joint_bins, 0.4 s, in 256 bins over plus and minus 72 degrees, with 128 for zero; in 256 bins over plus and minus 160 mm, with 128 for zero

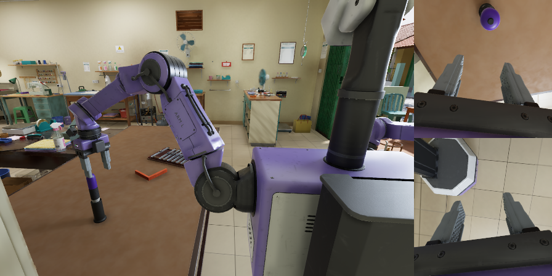R joints 144 70 39 122 102 86 -93, 397 -223 185, -11 41 -91, 96 28 0, 60. L joints 162 23 -66 88 30 -77 -165, 262 680 244, 1 -1 -100, 91 -42 1, 58. Torso joints 672. Base. Camera -332 229 581, 94 10 -33, 10 -99 0

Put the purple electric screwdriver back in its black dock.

done
